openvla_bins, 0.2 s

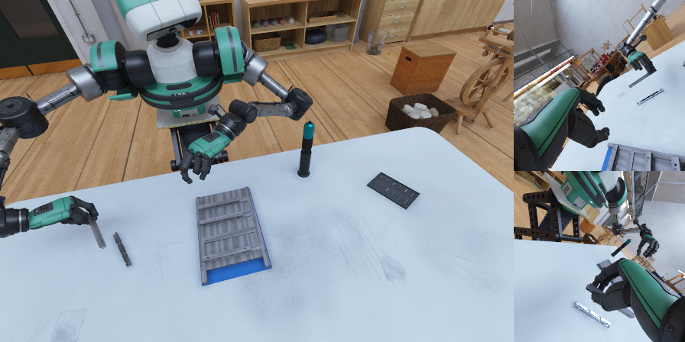R -498 141 718, 37 51 77, 68 -72 14, 5, tips 15 37 124, 24 57 125, 7 57 126, -10 43 56, -22 42 51. L -167 15 660, -26 90 34, 64 -10 76, 31, tips 15 -24 124, 24 -70 126, 6 -70 126, -10 -40 66, -21 -40 59. Base. Camera 694, -5 -70 -71

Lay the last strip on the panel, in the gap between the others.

161 115 128 140 142 111 0 128 128 128 128 128 128 128 128 128 128 128 128 128 128 128 100 133 128 110 134 144 83 128 128 128 128 128 128 128 128 128 128 128 128 128 128 128 128 128 128
